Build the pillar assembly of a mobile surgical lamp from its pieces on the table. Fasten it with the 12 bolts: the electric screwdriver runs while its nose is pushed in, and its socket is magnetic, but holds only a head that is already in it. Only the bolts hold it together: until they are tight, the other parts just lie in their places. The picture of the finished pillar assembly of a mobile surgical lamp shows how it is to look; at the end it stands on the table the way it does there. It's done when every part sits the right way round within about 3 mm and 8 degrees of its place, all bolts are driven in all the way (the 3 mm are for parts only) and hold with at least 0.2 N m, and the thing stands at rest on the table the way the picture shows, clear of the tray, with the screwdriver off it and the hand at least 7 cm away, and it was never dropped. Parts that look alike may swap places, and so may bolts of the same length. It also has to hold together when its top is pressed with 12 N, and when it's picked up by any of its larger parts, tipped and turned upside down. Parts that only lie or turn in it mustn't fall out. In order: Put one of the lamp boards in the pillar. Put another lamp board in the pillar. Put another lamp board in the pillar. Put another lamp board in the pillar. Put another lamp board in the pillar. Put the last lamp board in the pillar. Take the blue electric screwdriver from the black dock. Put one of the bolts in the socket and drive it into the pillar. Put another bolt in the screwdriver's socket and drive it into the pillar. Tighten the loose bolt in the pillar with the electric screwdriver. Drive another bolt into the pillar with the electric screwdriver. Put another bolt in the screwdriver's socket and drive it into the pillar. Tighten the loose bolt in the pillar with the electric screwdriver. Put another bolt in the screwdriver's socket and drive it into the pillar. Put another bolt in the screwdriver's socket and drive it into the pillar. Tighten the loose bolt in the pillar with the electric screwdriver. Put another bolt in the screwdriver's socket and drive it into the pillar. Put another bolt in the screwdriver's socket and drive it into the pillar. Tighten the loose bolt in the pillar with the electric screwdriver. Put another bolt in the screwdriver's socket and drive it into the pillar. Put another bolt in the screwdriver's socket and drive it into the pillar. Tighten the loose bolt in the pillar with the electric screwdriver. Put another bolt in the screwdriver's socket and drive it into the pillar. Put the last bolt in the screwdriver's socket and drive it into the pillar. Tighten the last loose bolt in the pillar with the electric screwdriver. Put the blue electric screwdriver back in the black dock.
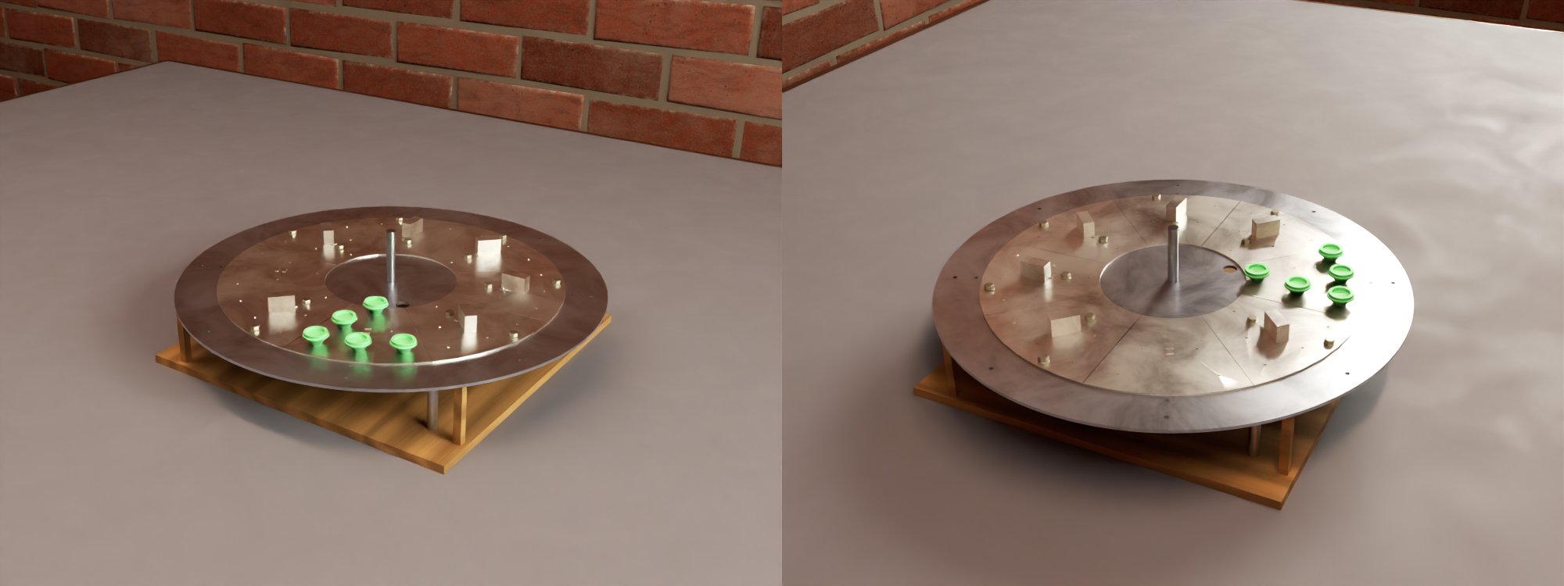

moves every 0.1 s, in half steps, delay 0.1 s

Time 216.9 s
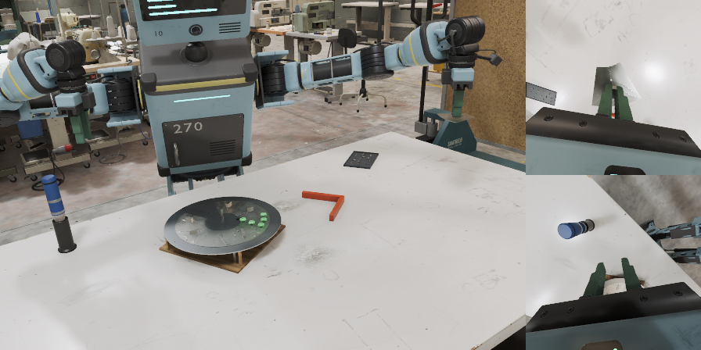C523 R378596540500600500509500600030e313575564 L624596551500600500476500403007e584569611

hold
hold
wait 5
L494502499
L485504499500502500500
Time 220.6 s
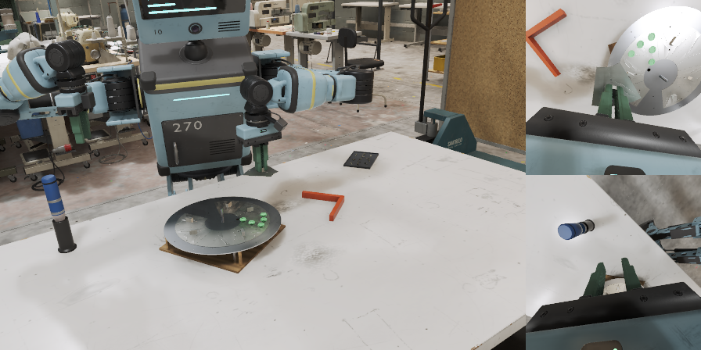C523 R377596540500600500509500600030e313575565 L490625542500600500412500452007e559578573

L401520495500516502500
L403518495500516500500
L407518494498518500500
L413524497500516500500
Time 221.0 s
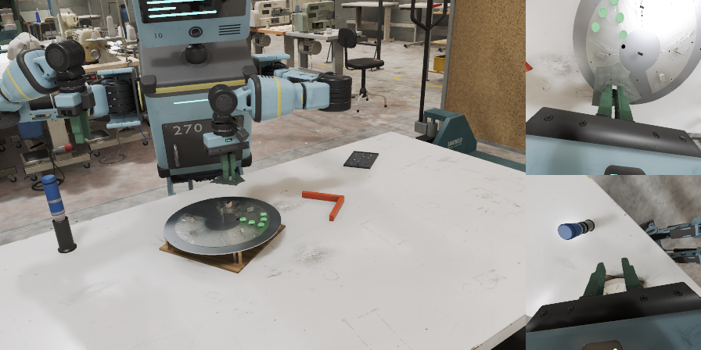C523 R377595540500600500509500600030e313576564 L468629540500600499407500464007e542579561

L430526497500512502500
L452532496498510502500
L473538498
L485540499500502500500
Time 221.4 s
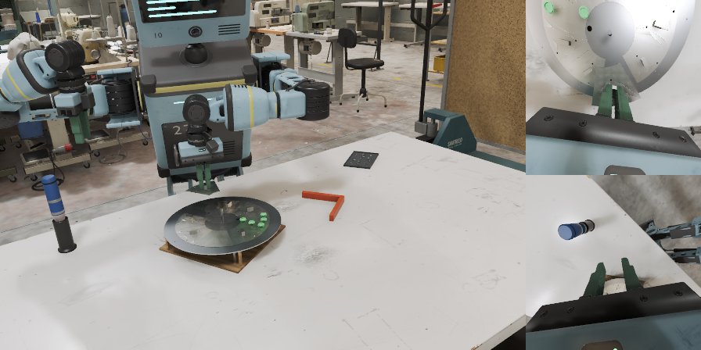C523 R377596540500600500509500600030e313576564 L452635540500600499403499474007e528582556

L494532499
L498522500
L500510500
hold
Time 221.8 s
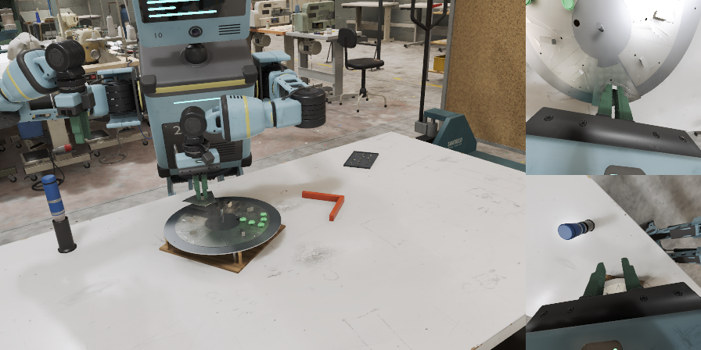C523 R377596540500600500509500600030e313576564 L450642539500600499403500475007e526586556

hold
L500500500
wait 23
L500502500
L500508500
L500516500
L500522500
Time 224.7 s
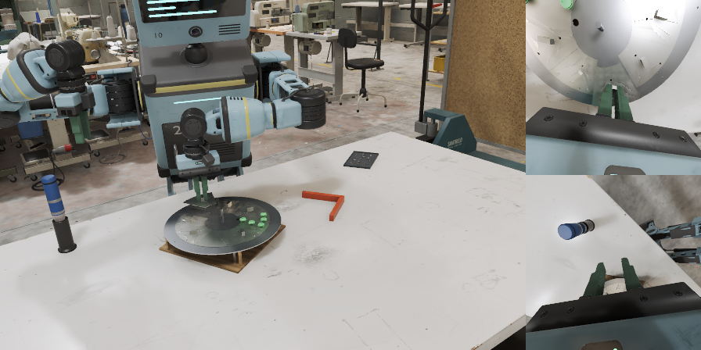C523 R377595540500600500509500600030e313576564 L450643539500600499403499475007e526587556

L500524502
L500520502
L502516500
L502514500
